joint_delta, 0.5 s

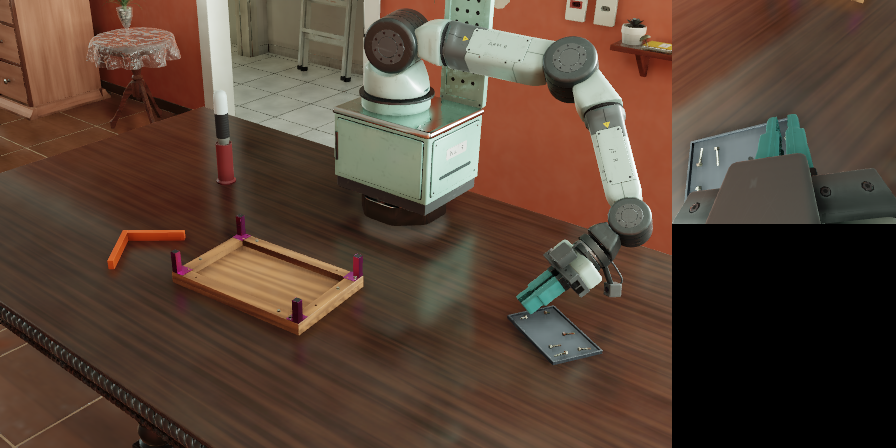R joints -105 87 -44 68 1 62 121, 227 442 38, 66 -46 -60, -57 -82 0, 10. Camera 1365 983 815, -67 -58 -46, -65 76 0

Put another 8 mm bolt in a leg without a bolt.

R505513503484502503505499
